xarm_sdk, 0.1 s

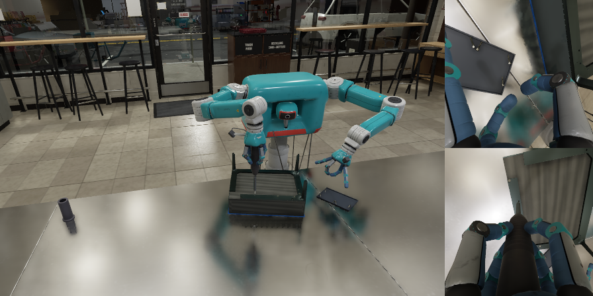R 539 -288 250, 0 3 -100, -36 93 3, 25, tips 0 -19 122, 18 0 122, 0 20 122, -19 0 122. L 474 70 97, 3 -52 -86, 27 -82 51, 12, tips 0 12 111, 96 0 108, 0 -13 111, -93 0 112. Base. Camera 1484 -544 793, -89 12 -45, 15 99 -3
right.set_servo_cartesian([539.5, -287.8, 249.9, 178.4, 0.7, -159.1])
right.set_gripper_position(170)
right.move_thumb(0.0, -19.1, 122.3)
right.move_index(18.4, 0.0, 122.3)
right.move_middle(0.0, 19.5, 122.2)
right.move_ring(-19.4, 0.0, 122.1)
left.set_servo_cartesian([473.8, 70.0, 97.4, 149.4, 6.4, 14.5])
left.set_gripper_position(79)
left.move_thumb(0.0, 12.4, 111.0)
left.move_index(96.4, 0.0, 108.3)
left.move_middle(0.0, -12.7, 111.1)
left.move_ring(-92.7, 0.0, 111.6)
base.move(0.0, 0.0, 0.0)

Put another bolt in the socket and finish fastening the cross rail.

right.set_servo_cartesian([539.3, -287.2, 245.4, 178.7, 0.7, -159.1])
right.set_gripper_position(69)
right.move_thumb(1.0, 4.8, 107.3)
right.move_index(-15.6, 6.0, 98.1)
right.move_middle(2.0, -17.5, 94.2)
right.move_ring(13.6, 6.0, 98.1)
left.set_servo_cartesian([474.2, 71.7, 91.5, 156.9, 13.0, 29.8])
left.set_gripper_position(68)
left.move_thumb(0.0, 11.5, 111.0)
left.move_index(96.9, 0.0, 107.9)
left.move_middle(0.0, -11.9, 111.1)
left.move_ring(-95.6, 0.0, 108.9)
base.move(0.1, 0.0, 0.0)
